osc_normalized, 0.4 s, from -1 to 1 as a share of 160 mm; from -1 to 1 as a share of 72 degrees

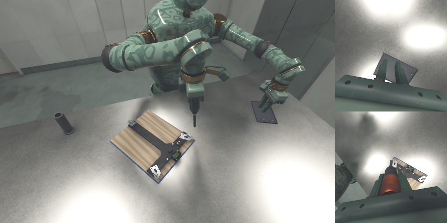R 598 -256 237, -3 17 -99, 87 -48 -10, 35. L 655 126 69, -3 -12 -99, -92 40 -2, 22. Base. Camera 911 -542 643, -59 34 -73, 50 87 0

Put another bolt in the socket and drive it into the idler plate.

[0.216, -0.361, -0.130, -0.118, -0.012, -0.018, 0.54, 0.158, 0.081, -0.202, 0.073, -0.012, -0.058, 0.61, 0.000, 0.000, 0.000]
